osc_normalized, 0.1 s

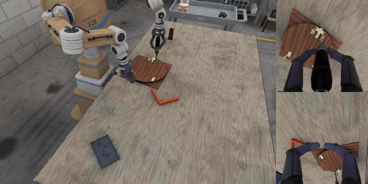R 430 -252 122, 15 10 -98, -89 45 -9, 9, tips 0 -13 130, 0 12 130. L 485 127 148, 2 -3 -100, 87 50 0, 24, tips 0 20 146, 0 -21 146. Base. Camera 756 -962 824, -25 65 -71, 93 36 1

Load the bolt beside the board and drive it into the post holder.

[-0.002, 0.002, 0.002, 0.000, 0.000, 0.000, 0.85, 0.000, 0.000, 0.000, 0.000, 0.000, 0.000, -0.001, 0.001, -0.004, 0.000, 0.000, 0.000, 0.86, 0.000, 0.000, 0.000, 0.000, 0.000, 0.000, 0.000, 0.000, 0.000]
